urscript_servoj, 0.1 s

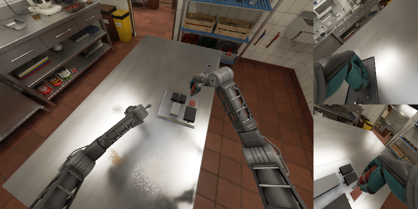R joints 46 31 -31 89 40 -81 15, 656 -235 956, -4 1 -100, 98 20 -4, 27, tips 14 24 124, 23 66 125, 6 66 125, -10 43 55. L joints 36 20 -54 84 2 -97 95, 577 170 759, 1 1 -100, -62 -79 -2, 0, tips 18 -39 106, 19 -52 108, 7 -44 67, -10 -40 59. Torso joints 326. Base. Head 0 58. Camera 228 0 1476, 52 0 -85, 0 -100 0
servoj([0.8097, 0.5481, -0.5326, 1.5484, 0.6977, -1.4215, 0.2664]) # right
rq_move(183) # right
set_thumb([0.014, 0.024, 0.124]) # right
set_index([0.023, 0.066, 0.125]) # right
set_middle([0.006, 0.066, 0.125]) # right
set_ring([-0.010, 0.043, 0.055]) # right
servoj([0.6323, 0.3472, -0.9393, 1.4714, 0.0293, -1.6977, 1.6535]) # left
rq_move(255) # left
set_thumb([0.018, -0.039, 0.106]) # left
set_index([0.019, -0.052, 0.108]) # left
set_middle([0.007, -0.044, 0.067]) # left
set_ring([-0.010, -0.040, 0.059]) # left
set_torso([0.326])
set_base([0.000, 0.000, 0.0000])
set_head([0.0013, 1.0191])

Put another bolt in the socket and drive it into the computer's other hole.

servoj([0.8124, 0.5476, -0.5323, 1.5471, 0.6980, -1.4229, 0.2659]) # right
rq_move(222) # right
set_thumb([0.017, 0.054, 0.114]) # right
set_index([0.021, 0.051, 0.120]) # right
set_middle([0.005, 0.051, 0.119]) # right
set_ring([-0.010, 0.043, 0.056]) # right
servoj([0.6365, 0.3507, -0.9339, 1.4877, 0.0327, -1.7132, 1.6466]) # left
set_thumb([0.018, -0.043, 0.104]) # left
set_index([0.020, -0.049, 0.105]) # left
set_middle([0.007, -0.044, 0.065]) # left
set_ring([-0.010, -0.041, 0.058]) # left
set_head([0.0012, 1.0201])
